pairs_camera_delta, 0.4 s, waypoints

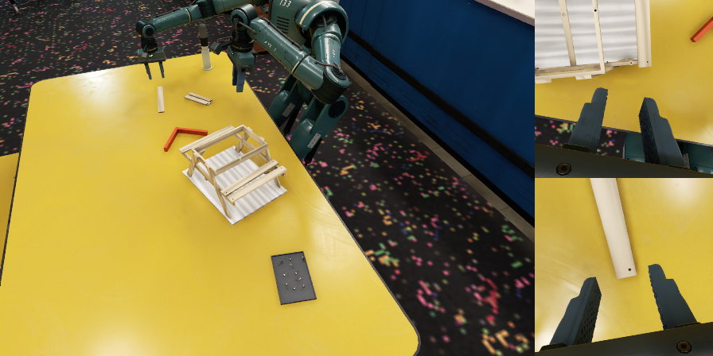R -503 -465 1620, 0 71 70, -97 17 -17, 45. L -94 -294 1127, -14 71 69, -37 -68 63, 31. Base. Camera 885, 0 -71 -70

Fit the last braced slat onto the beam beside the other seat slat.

R: position x=+5 y=+55 z=+36 rotation rx=+0.1 ry=+0.1 rz=+0.6 grip=-3 | L: position x=-1 y=+0 z=+0 | base forward=+0 left=+0 turn_left=+0.0
